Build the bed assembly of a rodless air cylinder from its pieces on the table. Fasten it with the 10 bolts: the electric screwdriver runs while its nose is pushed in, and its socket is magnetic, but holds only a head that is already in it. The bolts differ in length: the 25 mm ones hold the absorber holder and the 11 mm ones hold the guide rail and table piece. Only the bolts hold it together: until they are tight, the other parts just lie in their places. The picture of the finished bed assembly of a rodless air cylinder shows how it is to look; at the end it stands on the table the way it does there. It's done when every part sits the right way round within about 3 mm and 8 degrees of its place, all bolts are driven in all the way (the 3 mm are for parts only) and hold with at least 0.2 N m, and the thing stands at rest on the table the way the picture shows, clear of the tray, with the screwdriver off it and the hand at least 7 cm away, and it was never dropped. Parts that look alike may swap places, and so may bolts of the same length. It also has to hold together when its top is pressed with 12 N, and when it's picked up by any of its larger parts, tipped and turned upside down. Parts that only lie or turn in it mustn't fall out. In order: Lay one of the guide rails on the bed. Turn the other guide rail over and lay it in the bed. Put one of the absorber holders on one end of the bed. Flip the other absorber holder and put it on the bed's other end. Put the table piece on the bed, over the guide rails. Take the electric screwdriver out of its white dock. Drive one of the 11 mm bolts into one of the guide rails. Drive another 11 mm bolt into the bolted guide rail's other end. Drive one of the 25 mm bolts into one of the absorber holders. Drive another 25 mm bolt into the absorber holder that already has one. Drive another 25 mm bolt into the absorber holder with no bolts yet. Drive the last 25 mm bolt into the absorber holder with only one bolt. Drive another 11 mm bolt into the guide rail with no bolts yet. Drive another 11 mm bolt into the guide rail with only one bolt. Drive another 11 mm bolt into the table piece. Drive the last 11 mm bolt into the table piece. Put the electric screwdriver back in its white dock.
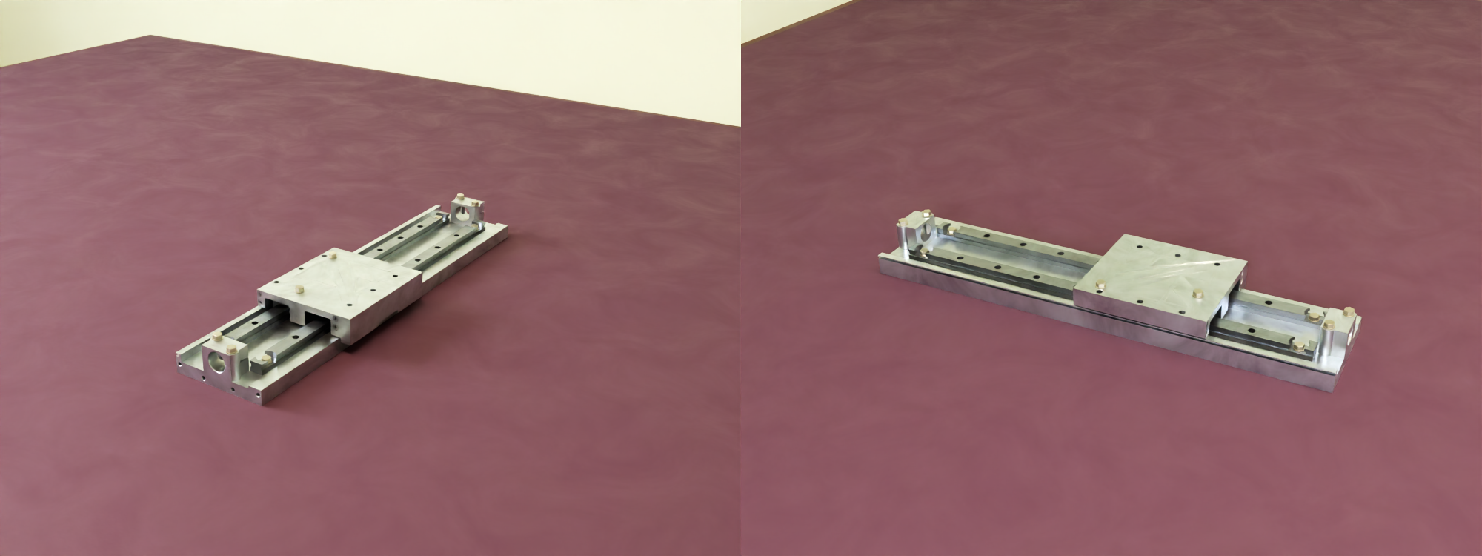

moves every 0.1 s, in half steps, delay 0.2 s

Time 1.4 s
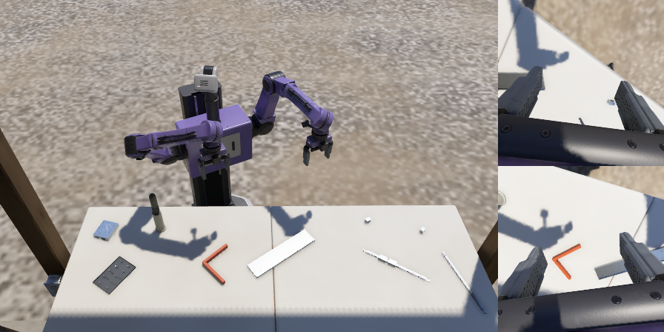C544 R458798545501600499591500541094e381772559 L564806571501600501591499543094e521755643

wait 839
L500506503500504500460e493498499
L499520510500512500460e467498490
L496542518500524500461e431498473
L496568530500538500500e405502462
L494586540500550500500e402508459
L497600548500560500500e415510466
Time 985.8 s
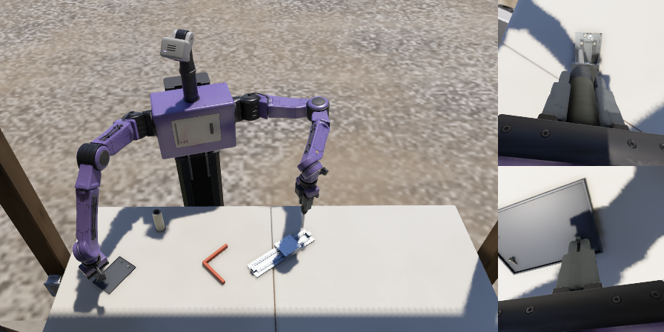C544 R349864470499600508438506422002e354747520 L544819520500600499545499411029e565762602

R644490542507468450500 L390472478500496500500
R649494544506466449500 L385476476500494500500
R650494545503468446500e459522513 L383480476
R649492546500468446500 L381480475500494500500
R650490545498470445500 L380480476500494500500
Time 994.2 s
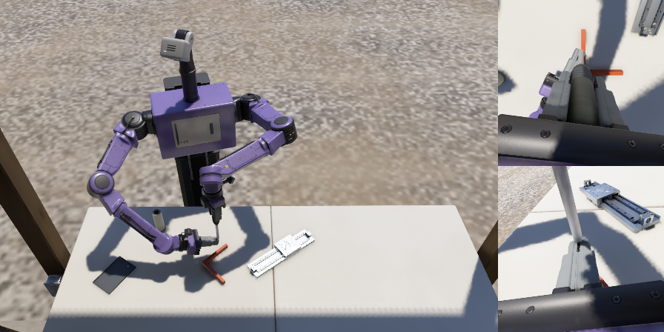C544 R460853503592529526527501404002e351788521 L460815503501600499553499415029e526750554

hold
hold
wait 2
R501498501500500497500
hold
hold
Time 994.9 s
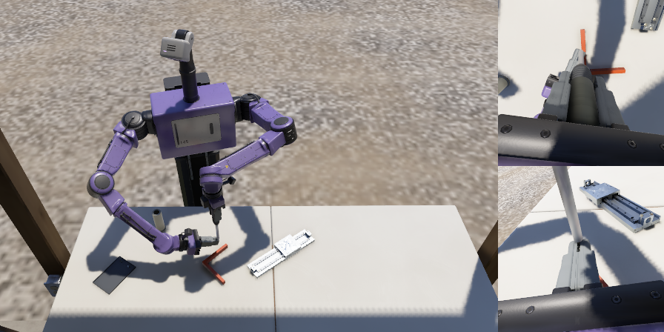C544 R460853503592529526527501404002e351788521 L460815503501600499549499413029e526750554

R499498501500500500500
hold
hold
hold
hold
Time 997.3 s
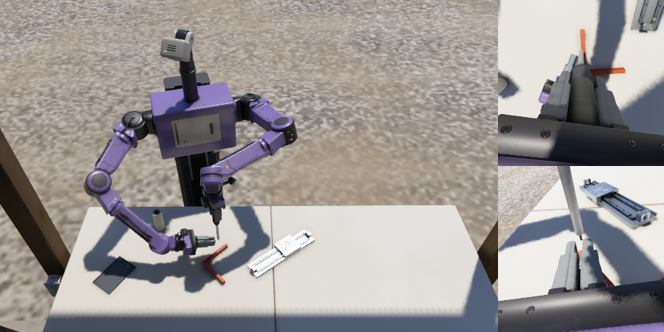C544 R453852502591532526526503404008e346784522 L461815503501600499549499413029e526750554

R371510488521514569500e470380507 L590512452e533526513
R370512489521518575500 L606520445
R367512489520522576500 L610524443
R364510489517522576500 L610526443
R360510488516526578500 L602532449
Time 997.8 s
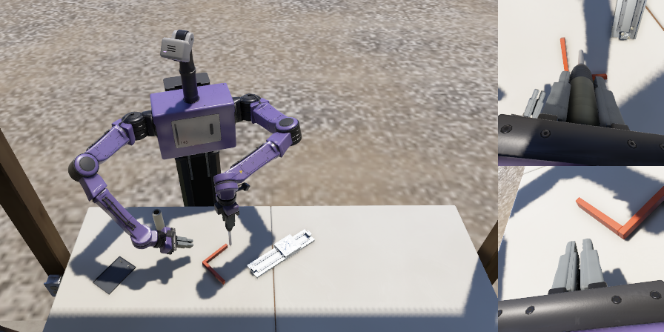C544 R428854499572565525511525404008e340761524 L477817494500600499549499413029e532755557

R356508486513528578500e559382508 L592540456e517536503
R354506485510530578500 L572542465
R354502485506532576500 L554538474
R354502485502534578500 L532526484
R353500483497536576500 L516514493
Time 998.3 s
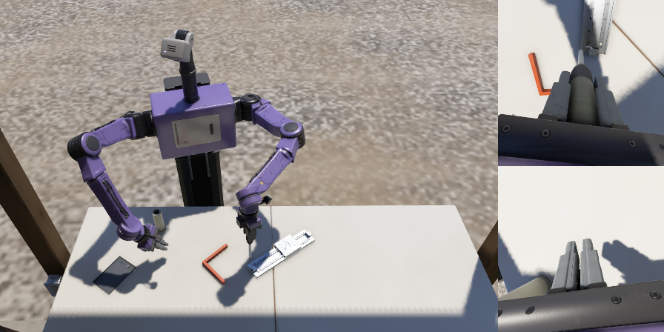C544 R401856497536591521477531408008e351739525 L495825485500600499549499413029e535761558

R350500483493536575500e617450504
R350500483490534572500
R357514485492528559500
R367532486493520544500
R392544489494512525500
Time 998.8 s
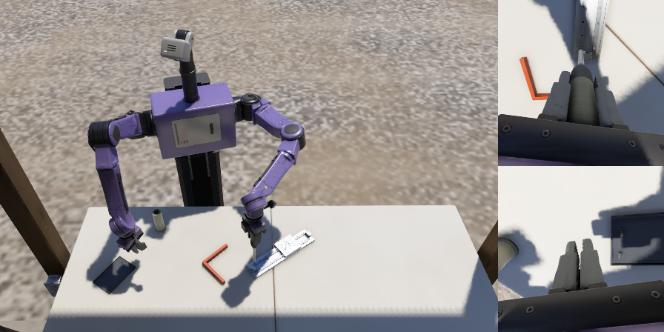C544 R372858494493599515446509417008e372729526 L497827484501600499549499413029e536762558

R418544492
R448532493
hold
R490506499
hold
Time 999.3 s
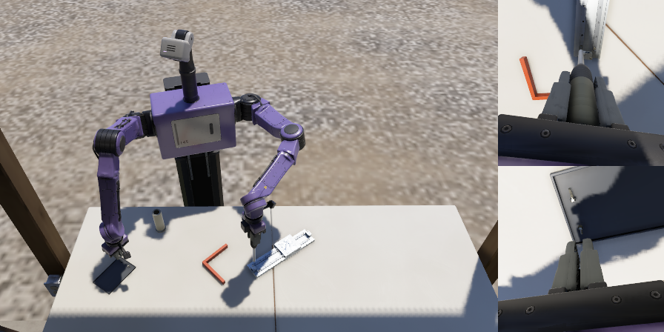C544 R356865492484598513441501420008e372736522 L497827484501600499549499413029e536762558

hold
hold
hold
hold
hold
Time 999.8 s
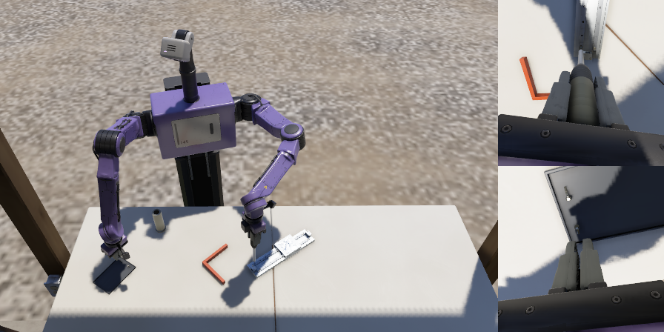C544 R355865492483598513441501419008e372736522 L497827484501600499549499413029e536762558

hold
hold
hold
hold
hold
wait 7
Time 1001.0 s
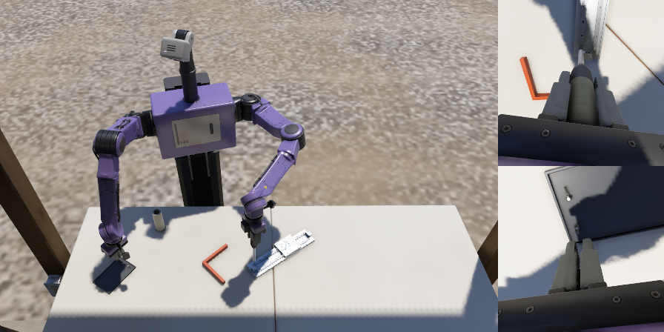C544 R355865492483598513441501419008e372736522 L497827484501600499549499413029e536762558

hold
hold
hold
hold
hold
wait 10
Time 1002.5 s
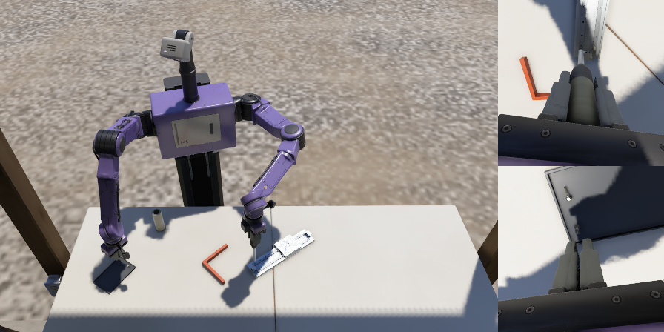C544 R355865492483598513441501419008e372736522 L497827484501600499549499413029e536762558

hold
hold
hold
hold
hold
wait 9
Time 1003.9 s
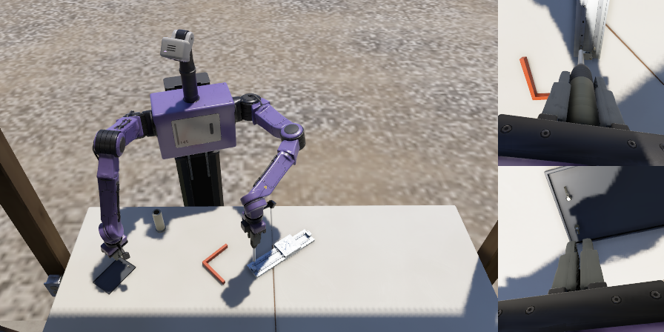C544 R355865492483598513441501419008e372736522 L497827484501600499549499413029e536762558

hold
hold
hold
hold
hold
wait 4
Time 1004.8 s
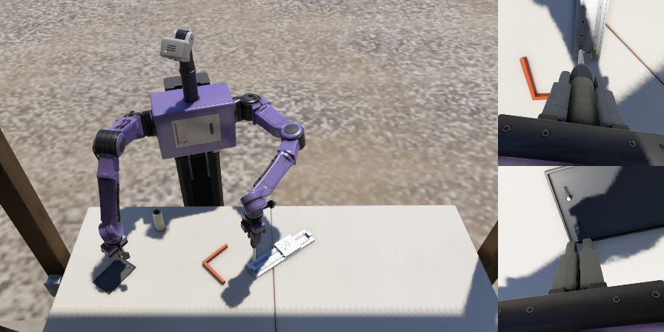C544 R355865492483598513441501419008e372736522 L497827484501600499549499413029e536762558

hold
hold
hold
hold
hold
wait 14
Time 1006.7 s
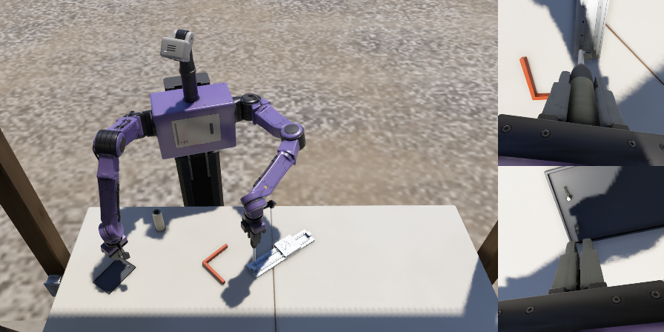C544 R355865492483598513441501419008e372736522 L497827484501600499549499413029e536762558

hold
hold
hold
hold
hold
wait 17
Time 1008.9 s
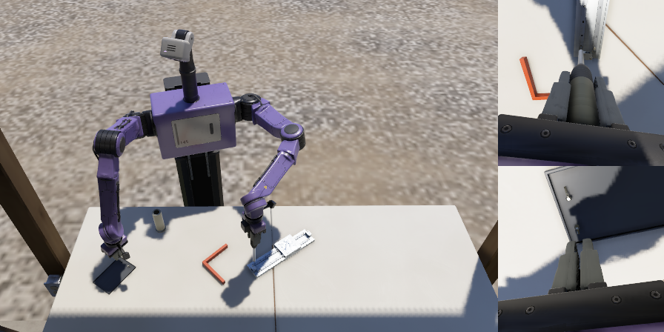C544 R355865492483598513441501419008e372736522 L497827484501600499549499413029e536762558

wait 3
L500502500
L500506500
L501514501
L501518501
L503520503
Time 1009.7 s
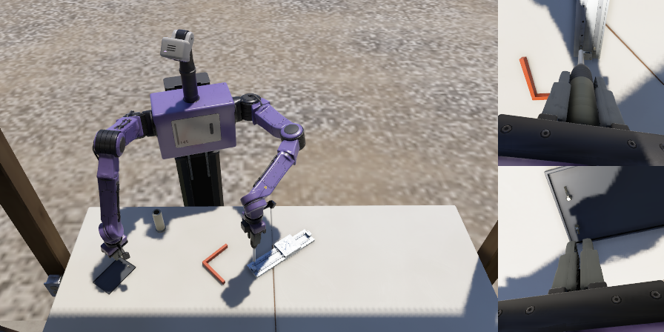C544 R355865492483598513441501419008e372736522 L497828484501600499549499413029e536762558

L500516503
L500512503
L499508501
L500506500
L500504500
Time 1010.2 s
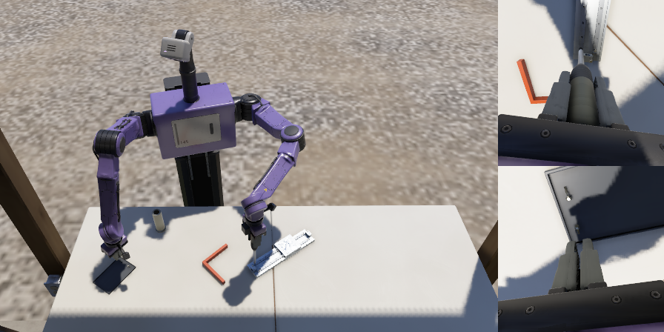C544 R355865492483598513441501419008e372736522 L497831484501600499549499413029e536764558

hold
L500502500
hold
hold
hold
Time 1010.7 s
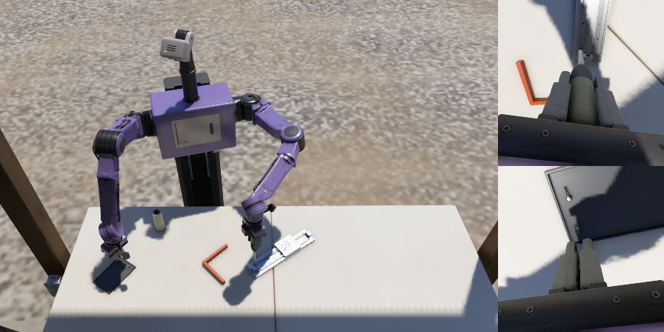C544 R355865492483598513441501419008e372736522 L497833484501600499549499413029e535764557

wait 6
L500500500
L499504501
L499506501
L499508501
L500508500e500512500
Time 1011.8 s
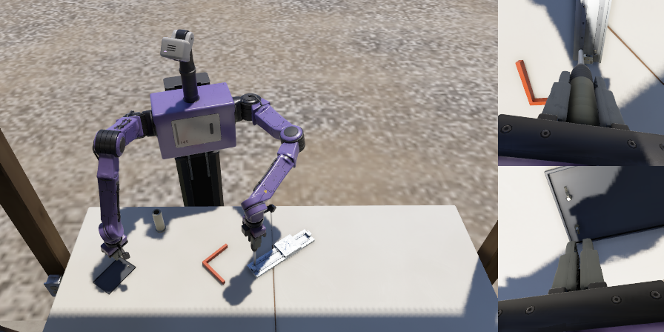C544 R355865492483598513441501419008e372736522 L497833484501600499549499413029e535764557

Re497500500 L500508500
L500510500e501512501
Re499498496 L500510500
Le503512500
hold
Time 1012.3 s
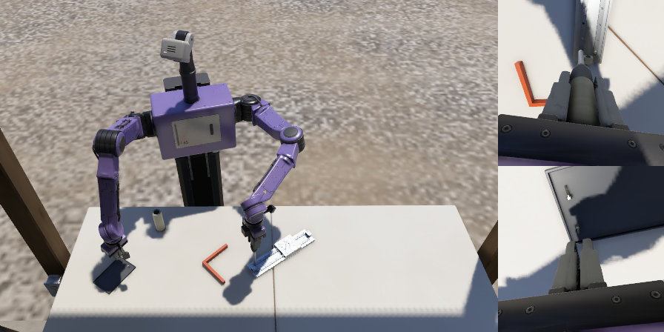C544 R355865492483598513441500420008e372736523 L497834484501600499549499413029e535765557

L501510499
hold
hold
hold
L500510500
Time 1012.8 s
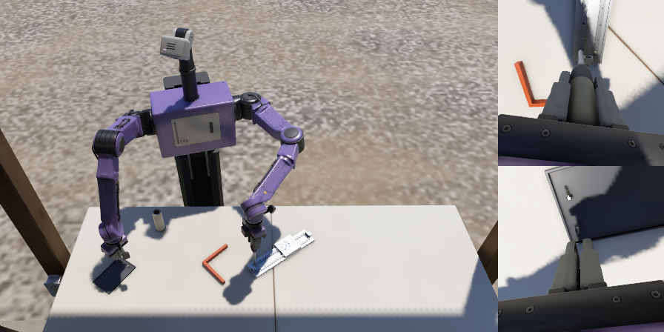C544 R355865492483598513441501420008e372736521 L497834484501600499549499413029e535766557

hold
hold
hold
hold
hold
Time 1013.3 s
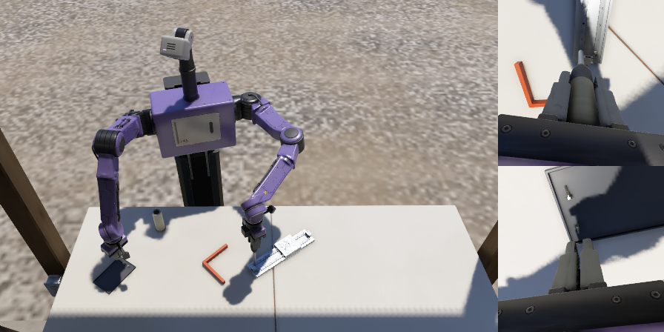C544 R355865492483598513441500419008e372736522 L497835484501600499549499413029e535766557

L500510500
hold
hold
hold
hold
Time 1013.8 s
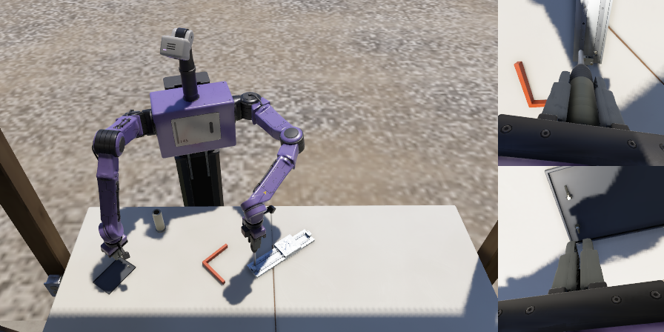C544 R355865492483598513441500419008e372736522 L497835484501600499549499413029e535766557

hold
L501510499
hold
hold
hold
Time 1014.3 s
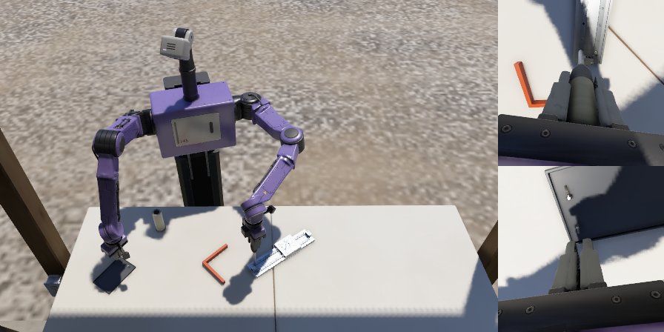C544 R355865492483598513441500419008e372736522 L497835484501600499549499413029e535766557

L500510500
hold
hold
hold
hold
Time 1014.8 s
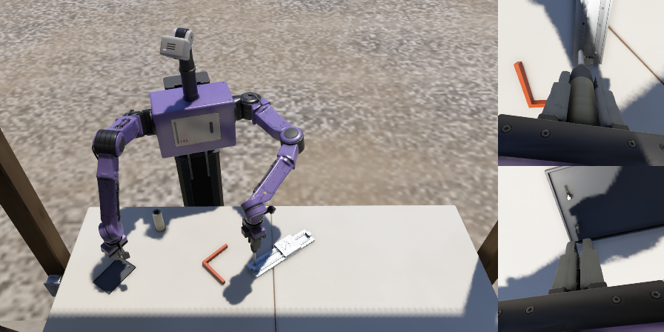C544 R355865492483598513441500419008e372736522 L497835484501600499549499413029e535766557

hold
L500510500
hold
hold
hold
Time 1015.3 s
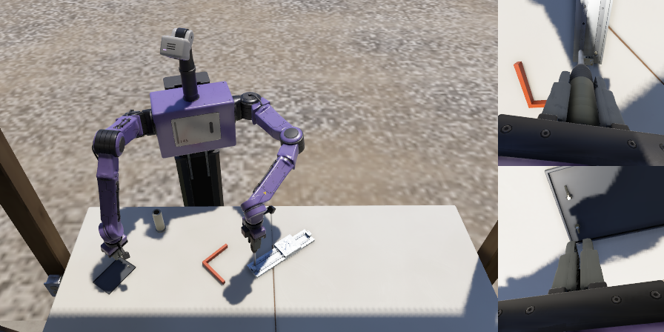C544 R355865492483598513441500419008e372736522 L497835484501600499549499413029e535766557

L501510499
hold
hold
hold
hold
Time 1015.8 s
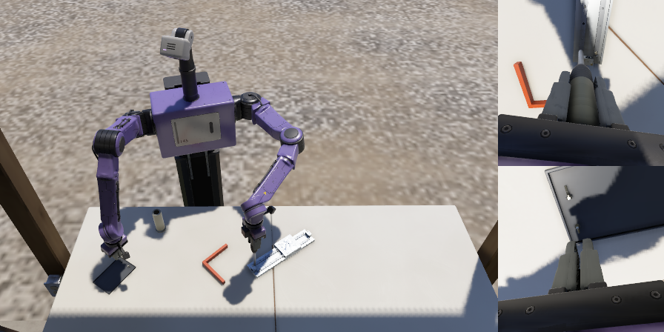C544 R355865492483598513441500419008e372736522 L497835484501600499549499413029e535766557

hold
hold
hold
hold
hold
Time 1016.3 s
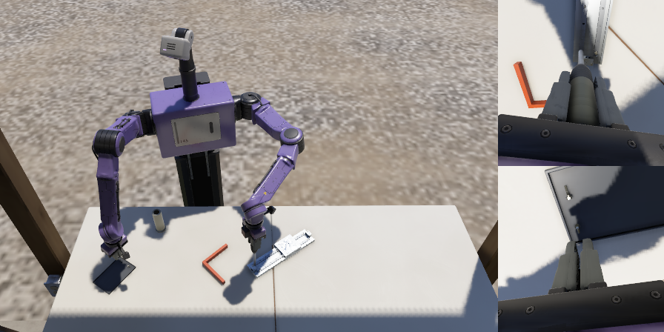C544 R355865492483598513441500419008e372736522 L497835484501600499549499413029e535766557

hold
hold
hold
hold
hold
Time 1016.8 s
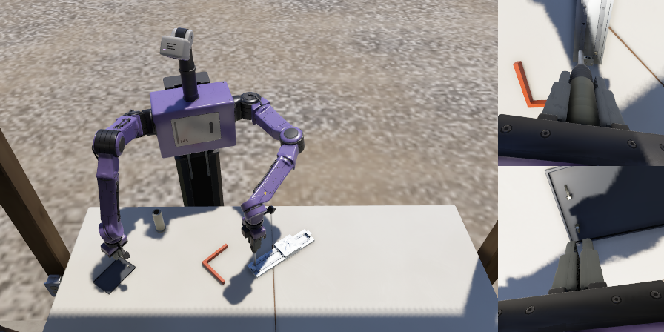C544 R355865492483598513441500419008e372735522 L497835484501600499549499413029e535766557

hold
hold
hold
hold
hold
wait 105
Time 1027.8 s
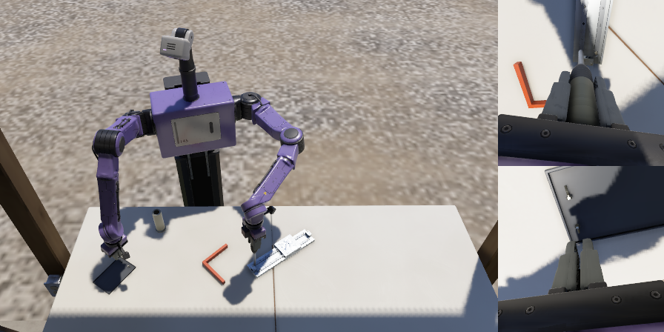C544 R355865492483598513441500419008e372735522 L497835484501600499549499413029e535766557

hold
hold
hold
hold
hold
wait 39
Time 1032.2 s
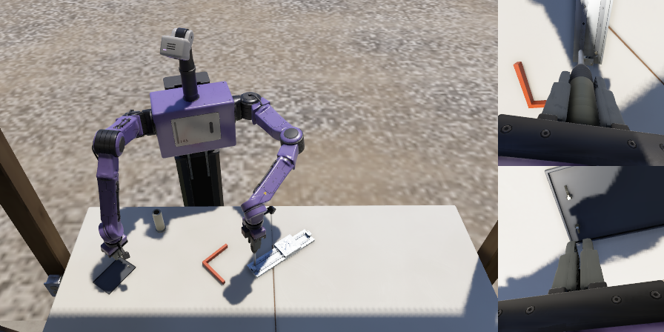C544 R355865492483598513441500419008e372735522 L497835484501600499549499413029e535766557

hold
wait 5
R501504499500500497505 L500506500
R504508499499500487500 L500496500
R507516496497502477497 L500482500
R510524493494504463500 L500466500
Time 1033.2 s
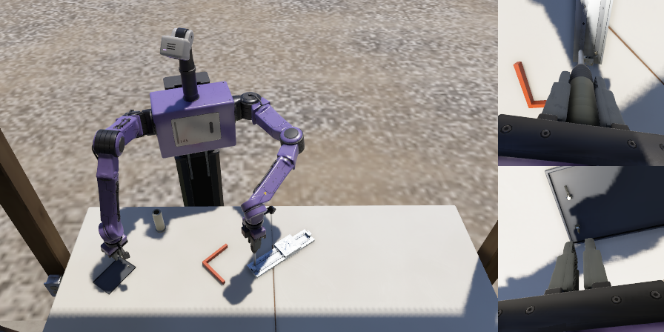C544 R356865492485598513441501419013e371736522 L497835484501600499549499413029e535766557

R510528493493506462500 L500450500
R507524496494504472500 L499442501
R503520500496502484500 L500450503
R503514500 L501470501
R503510500 L503486500
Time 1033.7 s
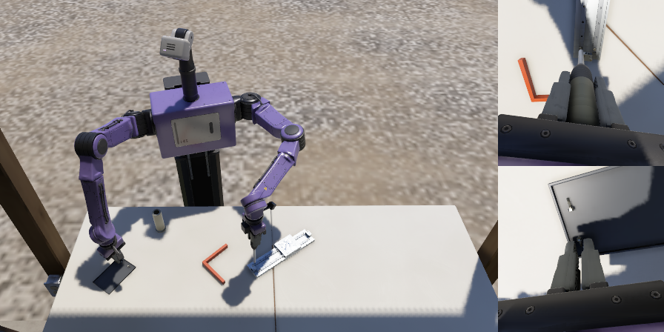C544 R357870491505599510440511421010e354739523 L497827484501600499549499413029e536762558

R503508500
hold
hold
hold
hold
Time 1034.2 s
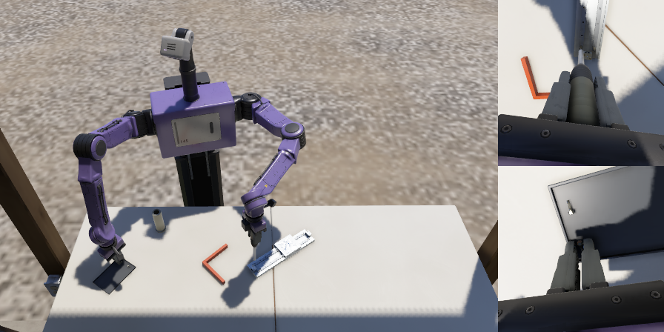C544 R358871491506599509440511421010e353741523 L497825484501600499549499413029e536761558

hold
hold
L500498500
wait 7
R499502501500500500503
R499502501500500500503
R500504503500500500495
hold
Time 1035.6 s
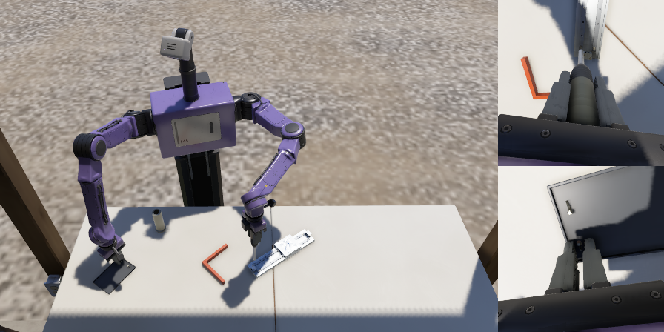C544 R357871491506599509440511421013e353741523 L497826484501600499549499413029e536761558

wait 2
R499502499
R499500499
R499496499
R501496493
R504496487
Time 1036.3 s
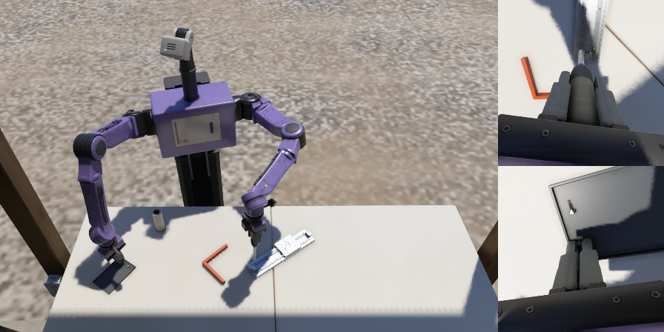C544 R358871491506599509440511421007e353740523 L497826484501600499549499413029e536761558

R507498484
R508500486
hold
R503504494500500500503
hold
